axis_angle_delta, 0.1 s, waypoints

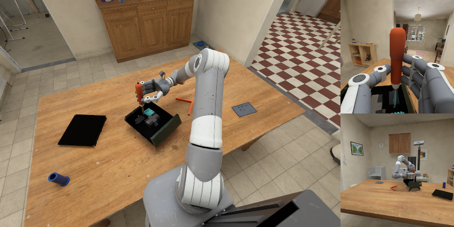R 560 34 233, -27 96 3, 96 27 -2, 23, tips 0 -26 175, 30 20 177, 0 20 178, -30 21 178. Base. Camera 8 125 776, 56 -26 -79, -42 -91 0

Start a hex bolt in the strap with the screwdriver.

position: 0.0 0.0 3.0; rotation: 0.97 0.25 0.02 0.7; gripper: 0.9; thumb: 0.0 2.4 -1.0; index: 0.0 -1.1 -0.4; middle: 0.0 -1.1 -0.3; ring: 0.0 -1.3 -0.4
base: 0.0 0.0 0.0
